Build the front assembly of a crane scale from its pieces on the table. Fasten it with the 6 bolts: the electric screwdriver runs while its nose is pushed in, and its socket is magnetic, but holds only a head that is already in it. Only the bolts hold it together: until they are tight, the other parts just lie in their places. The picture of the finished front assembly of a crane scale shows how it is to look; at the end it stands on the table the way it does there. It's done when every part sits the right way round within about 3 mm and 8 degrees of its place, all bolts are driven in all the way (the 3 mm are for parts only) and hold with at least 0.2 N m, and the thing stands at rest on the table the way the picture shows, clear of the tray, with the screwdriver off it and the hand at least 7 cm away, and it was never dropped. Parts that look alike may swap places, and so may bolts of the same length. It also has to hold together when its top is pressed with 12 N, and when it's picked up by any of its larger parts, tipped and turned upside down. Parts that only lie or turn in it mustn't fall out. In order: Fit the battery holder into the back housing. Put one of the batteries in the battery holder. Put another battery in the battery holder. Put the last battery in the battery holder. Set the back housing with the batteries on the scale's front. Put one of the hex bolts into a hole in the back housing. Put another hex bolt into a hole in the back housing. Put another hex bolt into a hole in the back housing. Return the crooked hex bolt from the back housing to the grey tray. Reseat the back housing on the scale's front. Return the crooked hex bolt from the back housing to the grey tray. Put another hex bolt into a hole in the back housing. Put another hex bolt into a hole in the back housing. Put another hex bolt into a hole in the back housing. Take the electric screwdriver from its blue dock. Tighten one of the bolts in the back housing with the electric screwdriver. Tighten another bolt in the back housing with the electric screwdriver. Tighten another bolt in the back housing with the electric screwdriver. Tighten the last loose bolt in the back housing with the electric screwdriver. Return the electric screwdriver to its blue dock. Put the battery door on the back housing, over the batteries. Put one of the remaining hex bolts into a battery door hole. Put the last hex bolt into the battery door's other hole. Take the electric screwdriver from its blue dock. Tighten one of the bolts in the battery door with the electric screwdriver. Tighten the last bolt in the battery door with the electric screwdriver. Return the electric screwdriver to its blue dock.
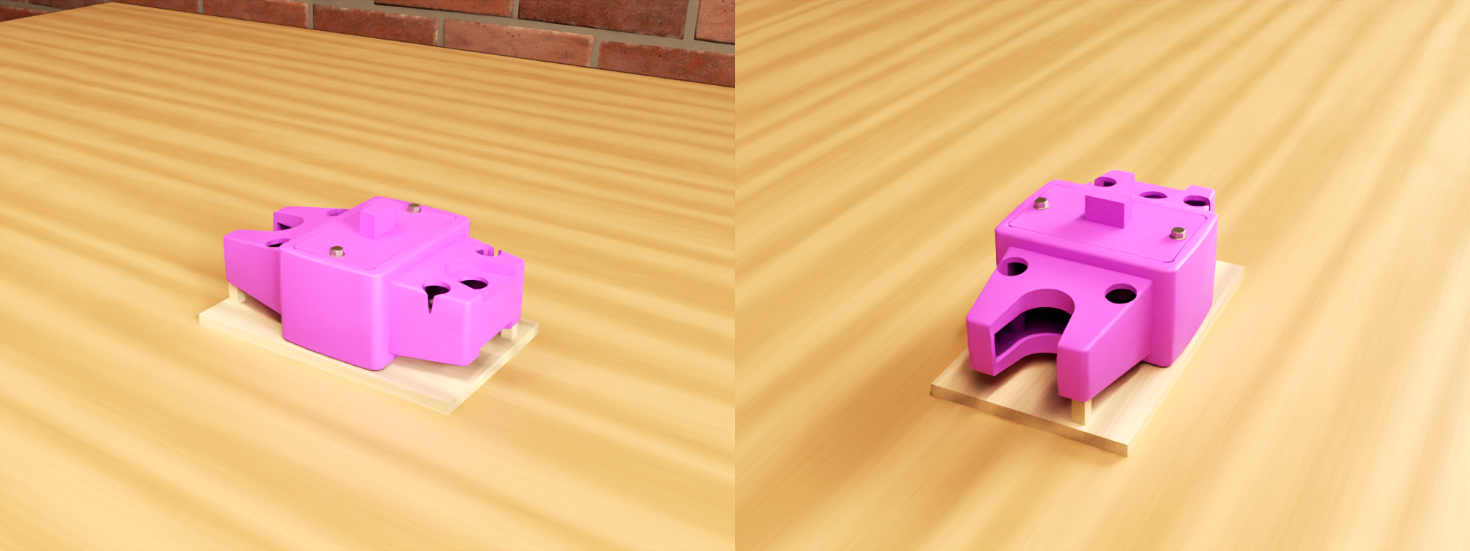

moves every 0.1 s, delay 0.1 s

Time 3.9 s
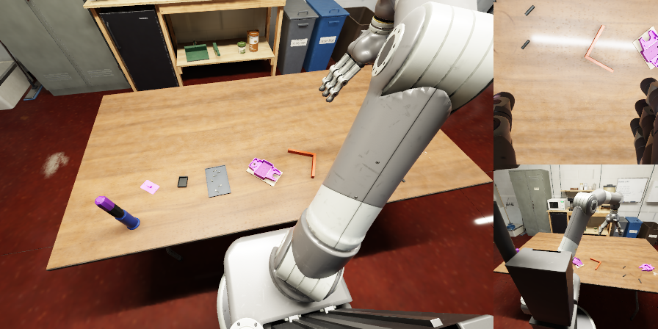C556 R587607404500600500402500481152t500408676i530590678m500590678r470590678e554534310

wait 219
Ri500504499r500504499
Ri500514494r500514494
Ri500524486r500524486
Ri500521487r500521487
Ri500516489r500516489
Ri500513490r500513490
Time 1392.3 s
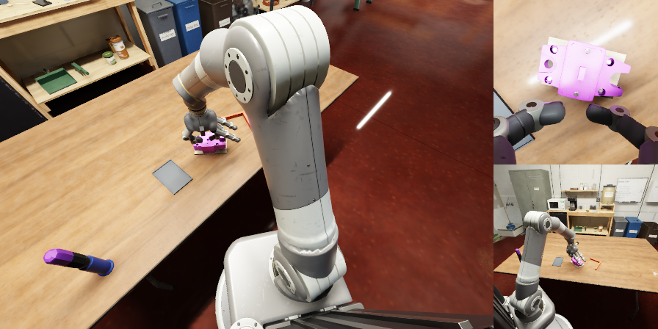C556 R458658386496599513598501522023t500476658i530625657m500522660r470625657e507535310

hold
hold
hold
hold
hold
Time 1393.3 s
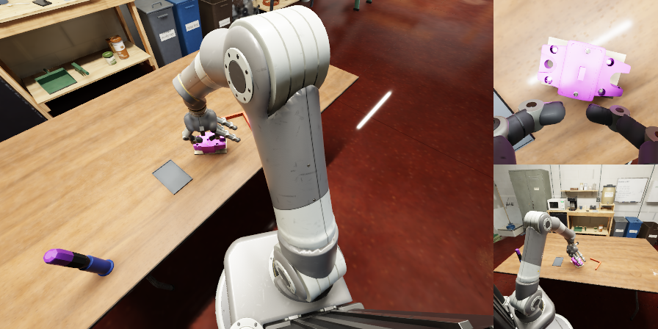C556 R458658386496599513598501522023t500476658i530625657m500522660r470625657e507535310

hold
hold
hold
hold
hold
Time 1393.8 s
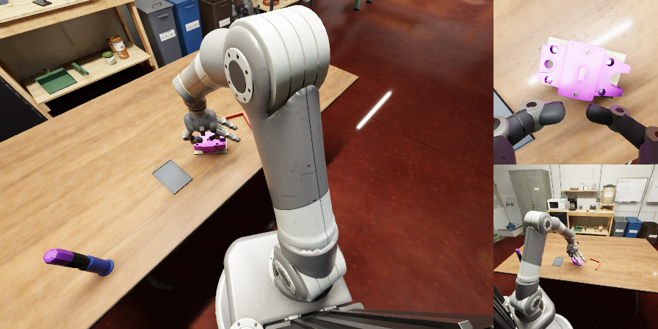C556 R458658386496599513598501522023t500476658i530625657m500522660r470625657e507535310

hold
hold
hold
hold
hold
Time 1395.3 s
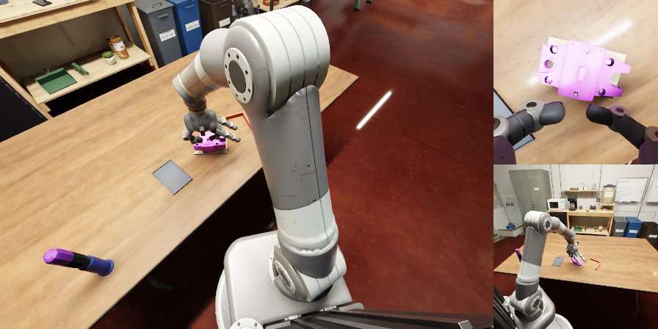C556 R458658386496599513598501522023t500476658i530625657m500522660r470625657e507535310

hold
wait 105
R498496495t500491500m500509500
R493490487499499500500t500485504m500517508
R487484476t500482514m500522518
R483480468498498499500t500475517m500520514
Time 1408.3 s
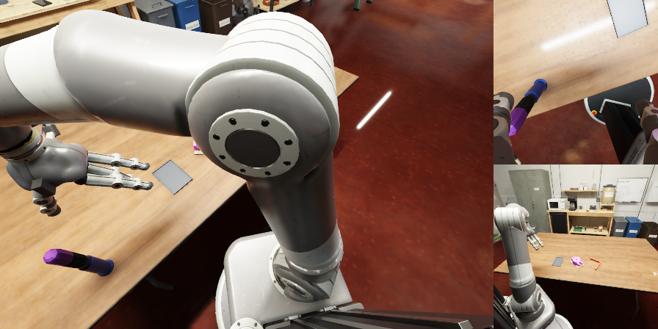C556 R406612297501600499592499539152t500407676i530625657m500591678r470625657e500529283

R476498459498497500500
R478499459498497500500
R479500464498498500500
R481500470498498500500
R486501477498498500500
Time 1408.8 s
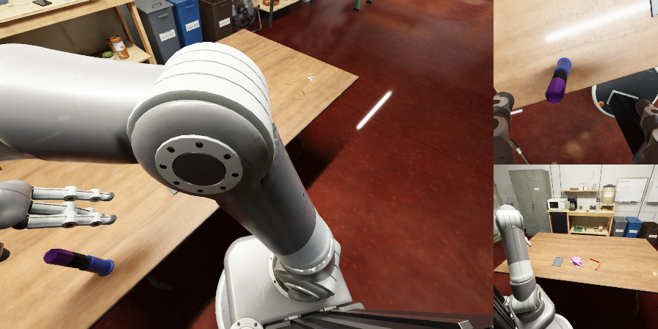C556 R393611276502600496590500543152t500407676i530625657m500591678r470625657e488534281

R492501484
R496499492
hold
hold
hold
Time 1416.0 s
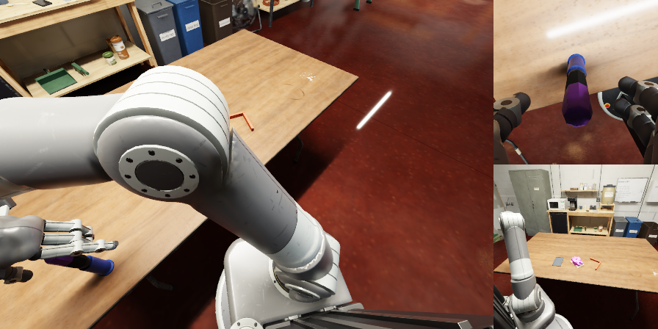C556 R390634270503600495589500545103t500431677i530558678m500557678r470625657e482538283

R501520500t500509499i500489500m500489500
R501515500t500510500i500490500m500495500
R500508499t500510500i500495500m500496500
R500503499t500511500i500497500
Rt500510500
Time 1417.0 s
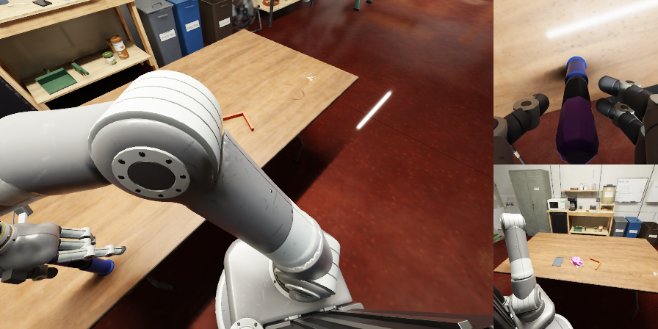C556 R390641269502600495590500545043t500462674i530528675m500529675r470618662e480539284

Rt500525493i500479495m500480495r500492506
Rt500518495i500484497m500483496r500492505
Rt500516496i500489499m500481496r500492505
Rt500517495i500489498m500479494r500492505
R500501500t500519494i500489497m500478493r500492505
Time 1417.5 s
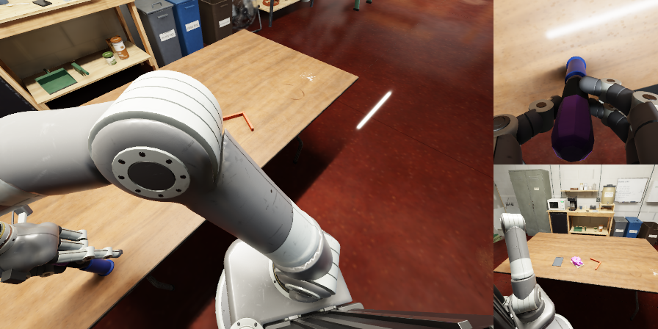C556 R390641269502600495590500544022t500475673i530512674m500520676r470606670e480539283

Rt500520493i500488496m500477493r500492504
Rt500521492i500488496m500477492r500492504
Ri500487496m500476492r500494503
Rt500522492i500487495m500476491
hold
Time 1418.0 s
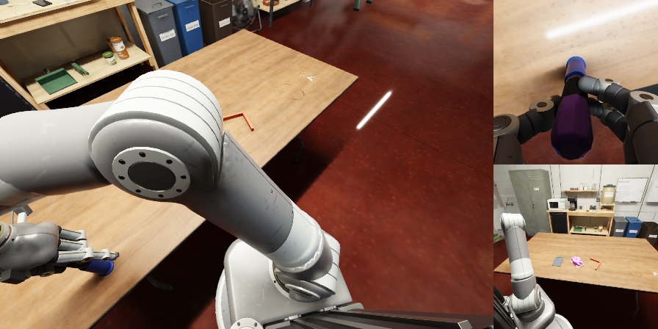C556 R390641269502600495590500544022t500475674i530511675m500520677r470595676e480539283

hold
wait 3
R500498500
R500489500
R499477499
R500466500
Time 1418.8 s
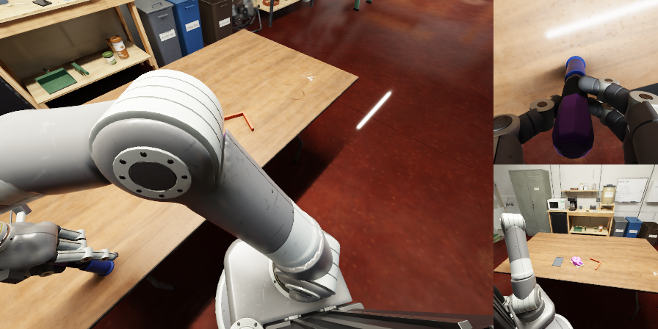C556 R390639269503600495590500545022t500475674i530512675m500520677r470595676e481538283

R501462501
R501463501
R500464500
R501463501
R505466508m500475489
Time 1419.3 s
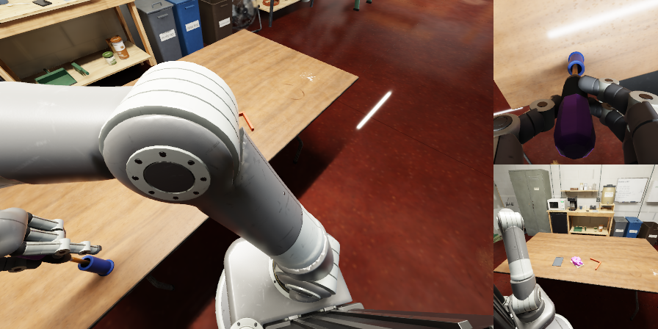C556 R390618270502600495590501545022t500475674i530512675m500520677r470595676e486535281

R514476521501500500500
R521486533
R523493539501500500500
R523496542
R525497542501500500500
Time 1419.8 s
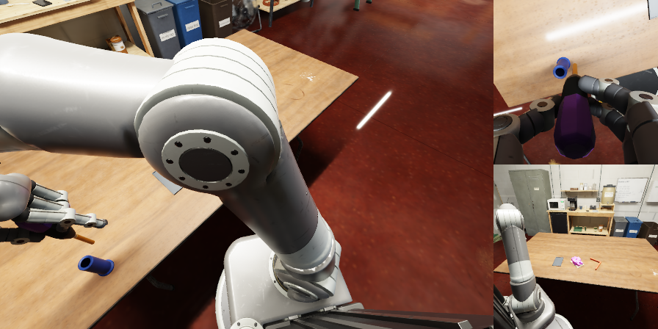C556 R398609283502600496589500545021t500475674i530512675m500520677r470595676e494531282

R527496542
R527496541501500500500
R525497539501500500500
R525497540502500500500
R525497541t500521492
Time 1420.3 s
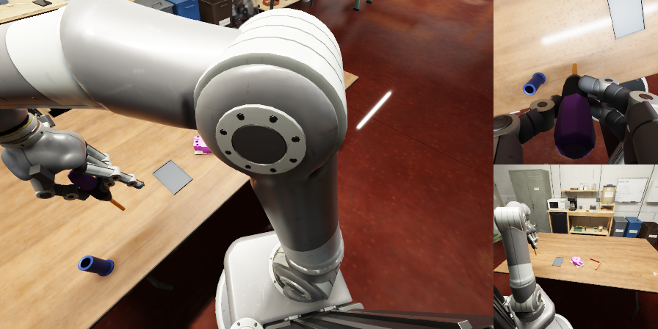C556 R413607308501600497589501545021t500475674i530512675m500520677r470595676e507527284

R525497541
R524498542
R525499541
R526501541
R526501542m500475489
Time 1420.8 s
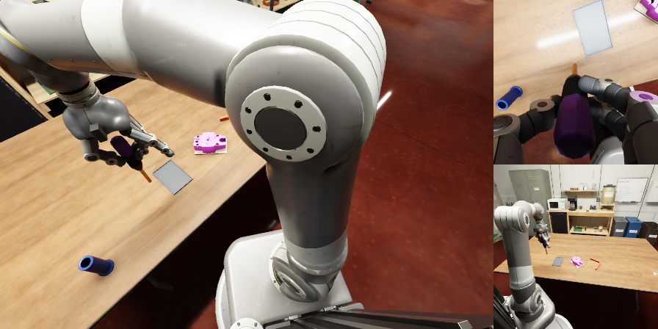C556 R427607331501600498589500545021t500475674i530512675m500520677r470595676e512526286

R526502542500500500500
R525502543
R524502543500500500500
R525503543
R526504542499500500500
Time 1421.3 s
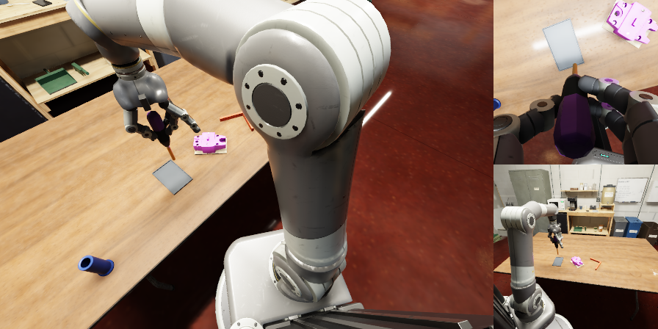C556 R441609356501600497589501545021t500475674i530511675m500520677r470595676e512528293

R525504541
R524504541
R525503540500501500500
R525505539
R523509536500500500500
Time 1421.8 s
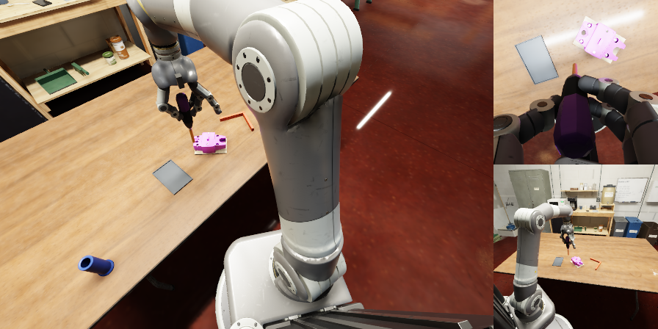C556 R455612379501600495590502544021t500475674i530511675m500519677r470595676e511532304

R517515529
R510520518500500500500
R504521508
R502516502m500474488
R501508500
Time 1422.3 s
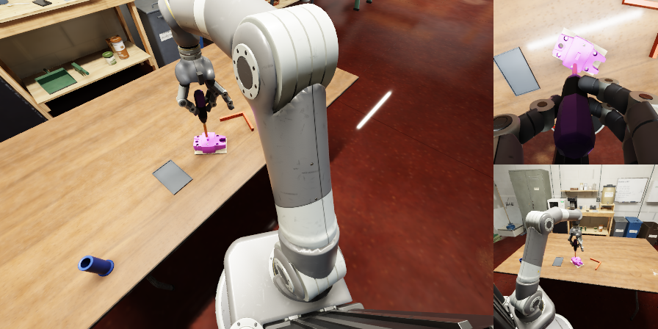C556 R461621390501600494589502545021t500475674i530511675m500519677r470595676e509535311

R500502500
hold
hold
hold
hold
hold
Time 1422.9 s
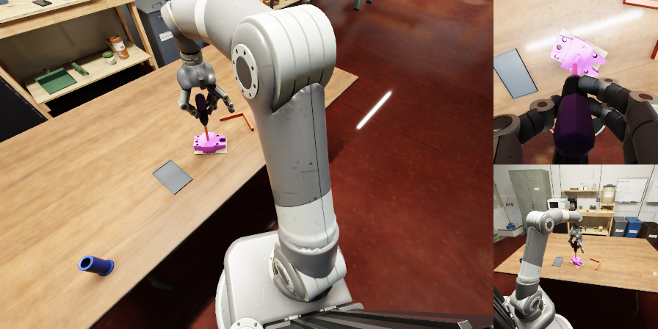C556 R461623390501600494589502545021t500475674i530511675m500519677r470595676e509535311

hold
hold
hold
hold
hold
hold
hold
hold
Rt500520492
hold
hold
hold
hold
hold
hold
hold
hold
hold
Rt500520493
hold
hold
Rt500521492
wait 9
Rm500474487
hold
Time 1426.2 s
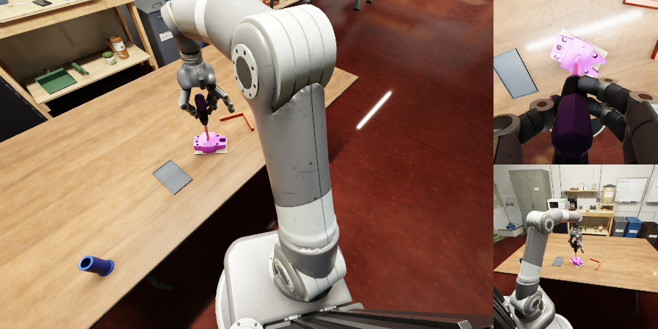C556 R461623390501600494589502545021t500474674i530511675m500519677r470595676e509535311

hold
hold
hold
hold
hold
hold
hold
hold
hold
hold
hold
hold
hold
hold
hold
hold
hold
Ri500489495
hold
hold
hold
hold
hold
hold
hold
hold
hold
hold
hold
hold
hold
hold
hold
Rm500473487
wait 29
Rm500473486
hold
hold
hold
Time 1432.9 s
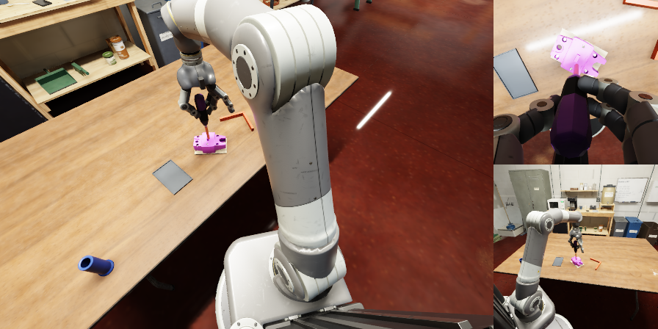C556 R461623390501600494589502545021t500474674i530511675m500519677r470595676e509535311

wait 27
Rt500521493
hold
hold
Rt500521492i500490496
hold
hold
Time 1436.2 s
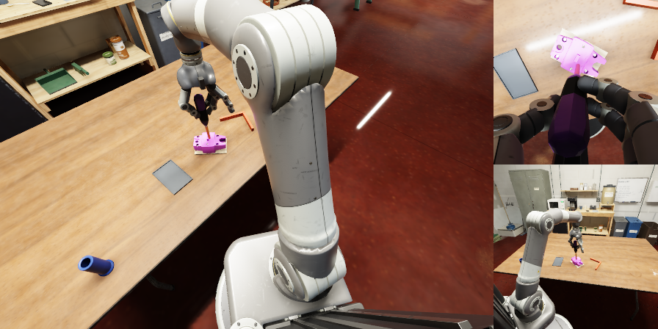C556 R461623390501600494589502545021t500474675i530511675m500518677r470595676e509535311

hold
hold
hold
hold
hold
hold
hold
hold
hold
hold
hold
hold
hold
hold
hold
hold
hold
hold
hold
hold
hold
hold
hold
hold
hold
hold
hold
Rt500522492
hold
hold
hold
hold
hold
hold
hold
hold
hold
hold
hold
hold
hold
hold
hold
hold
hold
hold
hold
hold
hold
hold
hold
hold
hold
hold
hold
hold
hold
hold
hold
hold
hold
hold
hold
hold
hold
hold
hold
hold
hold
hold
hold
hold
hold
hold
Rt500522491
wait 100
R499500496
R497501491499500500500
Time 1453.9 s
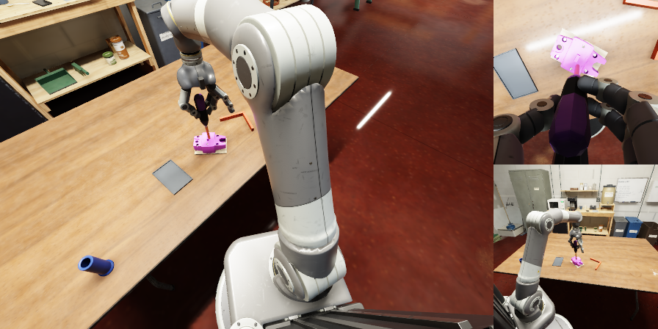C556 R461623390501600494589502545021t500474675i530511675m500518677r470595676e509535311

R495503490m500473487
R496505494499500500500
R498504497
hold
R500499499
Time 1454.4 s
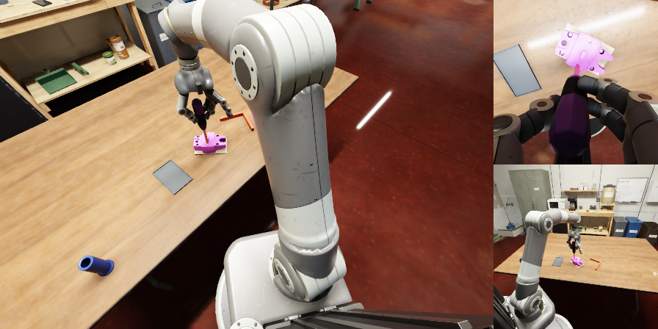C556 R459626386501600493589503545021t500474675i530511675m500518677r470595676e509535310

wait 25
R499498500
hold
R500499500
hold
hold
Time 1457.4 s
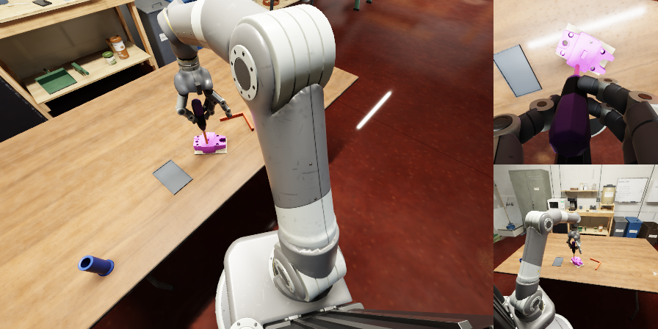C556 R459626386501600493589503545021t500474675i530511675m500518677r470595676e509535310

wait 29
Ri500491496
hold
hold
hold
hold
hold
hold
hold
hold
hold
hold
hold
hold
hold
hold
hold
hold
hold
hold
hold
hold
hold
R500498500
R499498500
hold
hold
hold
hold
hold
hold
hold
hold
hold
hold
hold
hold
hold
hold
hold
hold
hold
hold
hold
hold
hold
hold
hold
hold
hold
hold
hold
R501501499e503502501
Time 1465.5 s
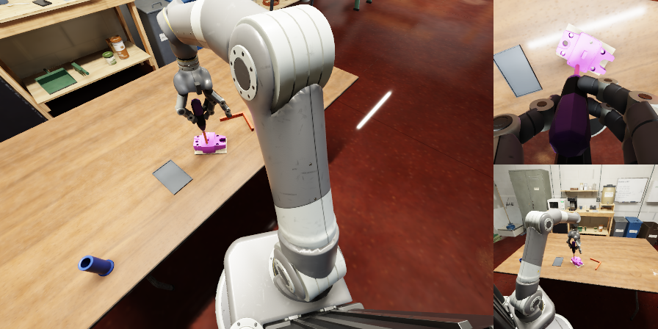C556 R459626386501600493589503545021t500474675i530511675m500518677r470595676e509535310

R500503499
R500502500
hold
hold
hold
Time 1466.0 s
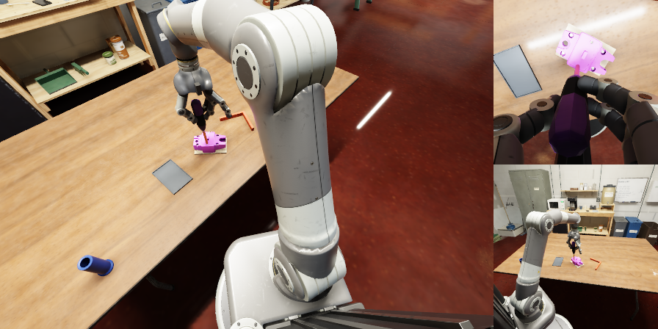C556 R459626386501600493589503545021t500474675i530511675m500518677r470595676e509535311

hold
hold
hold
hold
hold
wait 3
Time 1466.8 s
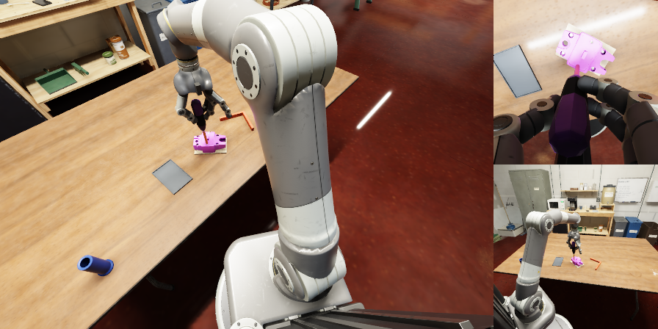C556 R459626386501600493589503545021t500474675i530511675m500518677r470595676e509535311

hold
hold
hold
hold
hold
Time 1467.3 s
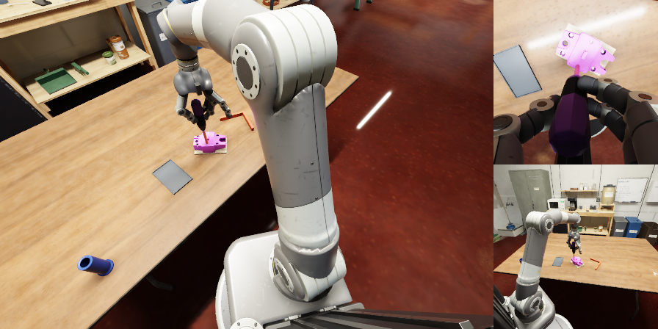C556 R459626386501600493589503545021t500474675i530511675m500518677r470595676e509535311

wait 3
R500501500
R500503500
R500504500
R500504500
R501505500
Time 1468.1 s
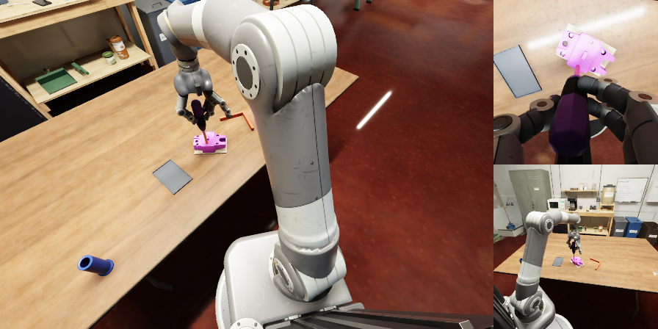C556 R458627386501600493589503545021t500474675i530511675m500518677r470595676e509535311

hold
R500504500
hold
R500505500
hold
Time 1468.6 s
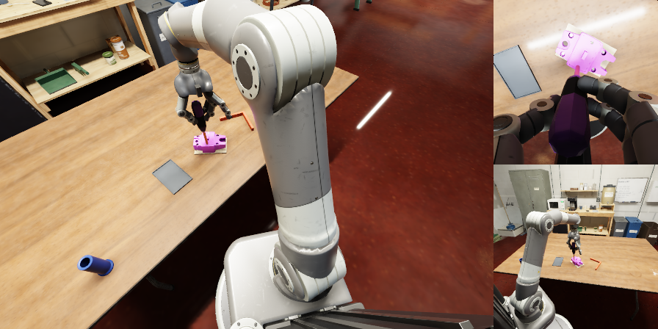C556 R458628386501600493589503545021t500474675i530511675m500518677r470595676e509535311

R500505500
hold
hold
hold
hold
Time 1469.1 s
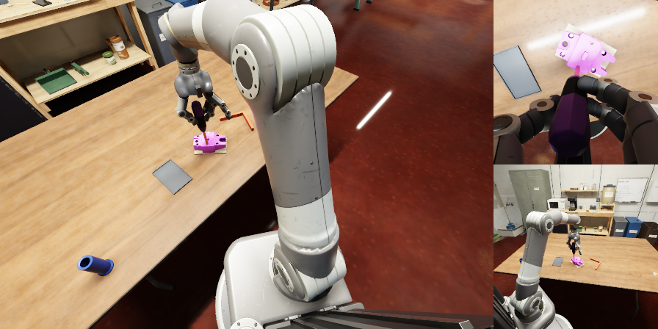C556 R458628387501600493589503545021t500474675i530511675m500518677r470595676e509535311

Re497504499
hold
R500504500
hold
hold
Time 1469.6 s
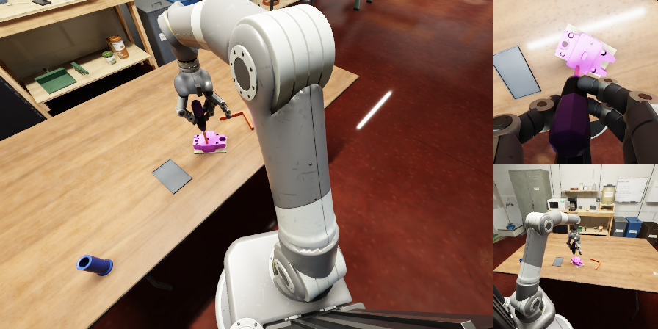C556 R458627387501600493589503545021t500474674i530511675m500518677r470595676e508535311

hold
hold
hold
hold
hold
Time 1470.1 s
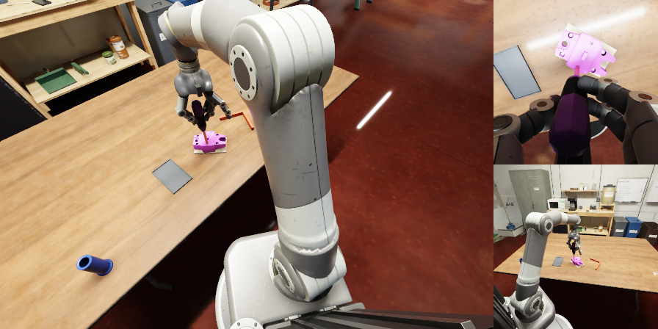C556 R459627387501600493589503545021t500474674i530511675m500518677r470595676e509535311

hold
hold
hold
hold
hold
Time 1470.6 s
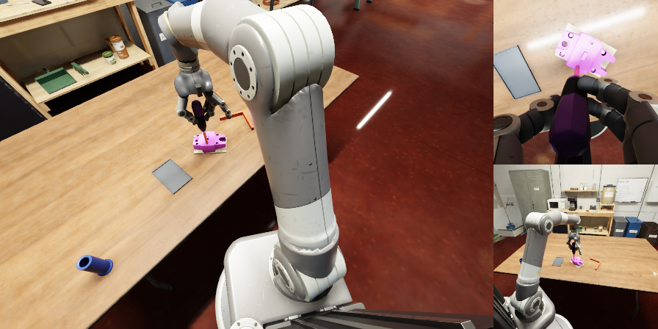C556 R459627387501600493589503545021t500474674i530511675m500518677r470595676e509535311

hold
hold
hold
hold
hold
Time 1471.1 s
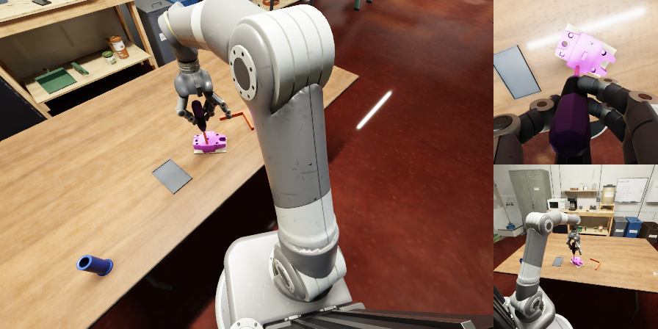C556 R459627387501600493589503545021t500474674i530511675m500518677r470595676e508535311

hold
hold
hold
hold
hold
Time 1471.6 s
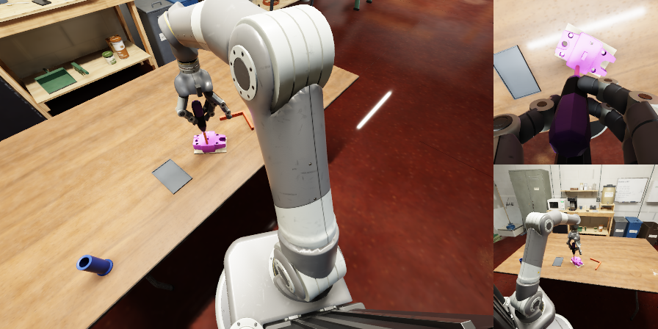C556 R459627387501600493589503545021t500474674i530511675m500518677r470595676e508535311

hold
hold
hold
R501504500500500499500
R503506500501500498500
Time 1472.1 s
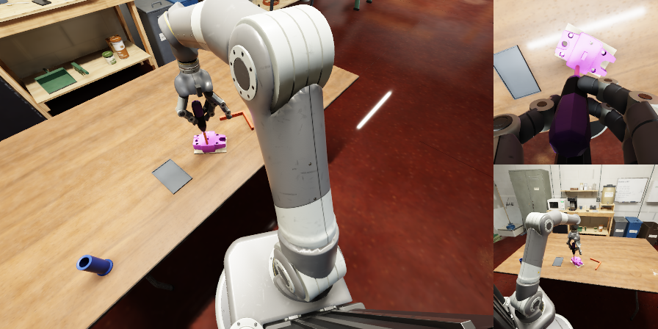C556 R459628387501600493589502545021t500474674i530511675m500518677r470595676e508535311

R502506500501500498500
R501506500
R501507500500500499500
R501508500
hold
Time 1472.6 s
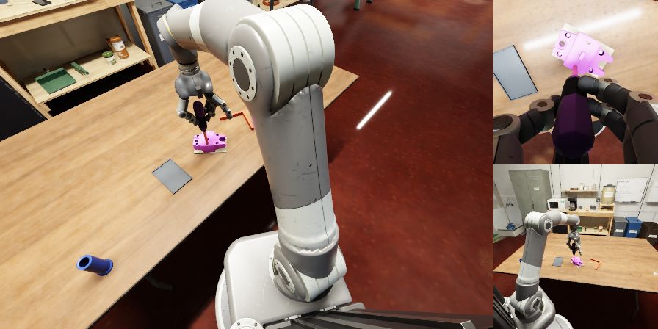C556 R459628387502600495589500545021t500475674i530511675m500519677r470595676e508535310

hold
R501509501
hold
Rt500522491i500487494m500479492
hold
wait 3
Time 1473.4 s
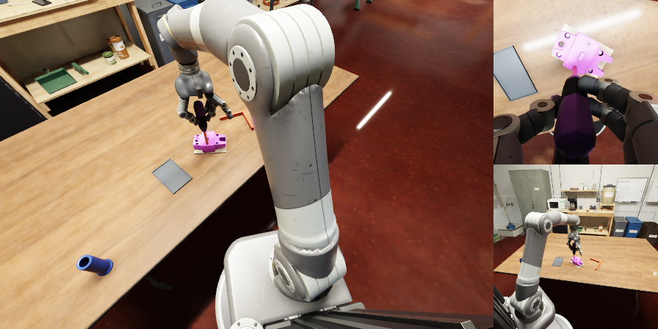C556 R459628387502600495589500545021t500475674i530511675m500519677r470595676e508535310

hold
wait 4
Re493501499
hold
hold
hold
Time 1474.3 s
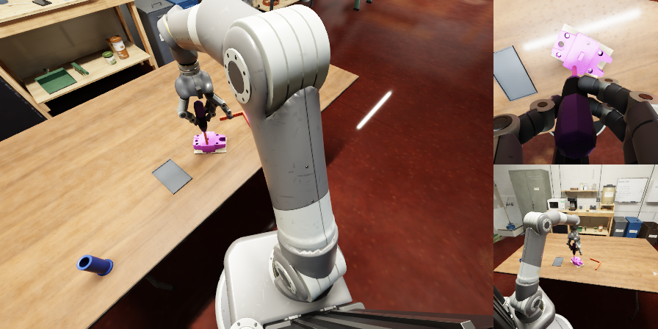C556 R459628387503600495589500545021t500475673i530511675m500520677r470595676e507535310

hold
hold
hold
hold
hold
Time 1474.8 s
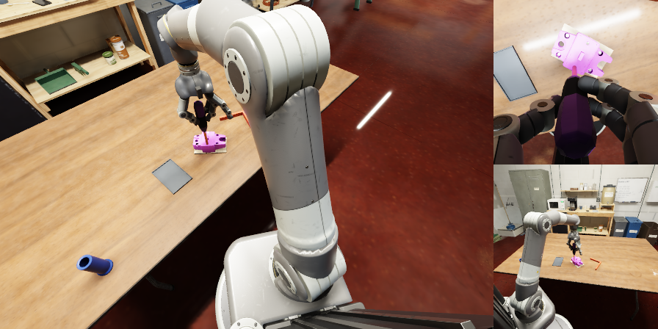C556 R459628387503600495589500545021t500475673i530511675m500520677r470595676e507535309

hold
hold
hold
hold
hold
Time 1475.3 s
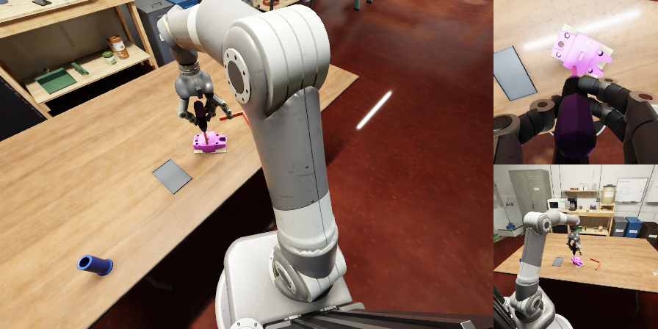C556 R459628387503600495589500545021t500475673i530511675m500520677r470595676e507535309

hold
hold
hold
hold
hold
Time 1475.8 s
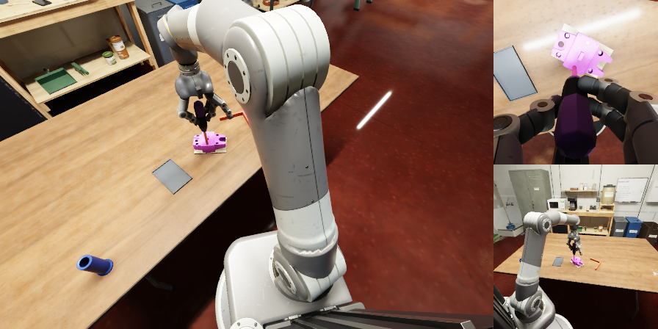C556 R459628387503600495589500545021t500475673i530511675m500520677r470595676e507535309

hold
hold
hold
hold
hold
